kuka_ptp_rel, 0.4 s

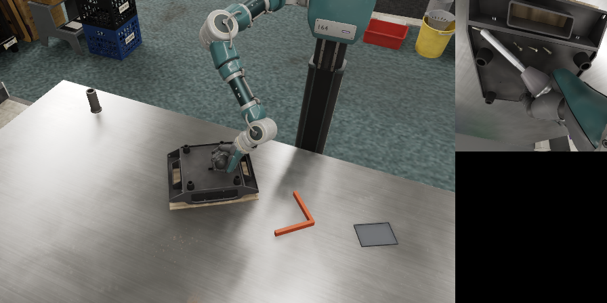R joints 86 22 -124 79 61 -84 -23, 572 -241 131, 14 -97 -22, 17 24 -96, 0, tips 36 64 103, 19 34 74, 5 34 74, -9 30 72, -22 29 70. Torso joints 761. Base. Camera 1330 145 1010, -65 -27 -71, -39 92 1

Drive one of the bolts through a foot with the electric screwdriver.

PTP_REL {A1 0.36, A2 1.85, A3 0.58, A4 2.34, A5 -0.12, A6 1.57, A7 -0.53}
